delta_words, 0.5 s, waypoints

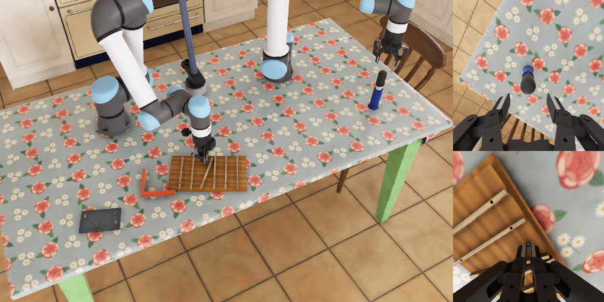R -111 1349 1217, 1 100 0, 56 0 83, 5. L 657 1134 1559, -2 100 -5, -89 0 46, 61. Camera 2151, -1 73 68, 100 1 0

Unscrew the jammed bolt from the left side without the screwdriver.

R down 1 open 1 L tipaway 0
